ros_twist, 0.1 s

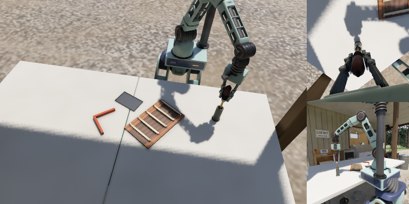R 436 247 199, 2 -1 -100, -50 -87 0, 30. Base. Camera 1290 -49 1035, -66 -6 -75, -15 99 5

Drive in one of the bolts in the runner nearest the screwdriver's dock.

twist: {linear: {x: -0.009, y: 0.005, z: 0.133}, angular: {x: 0.00, y: 0.00, z: 0.00}}
gripper: {position: 0.001}
cmd_vel: {linear: {x: 0.000, y: 0.000}, angular: {z: 0.00}}
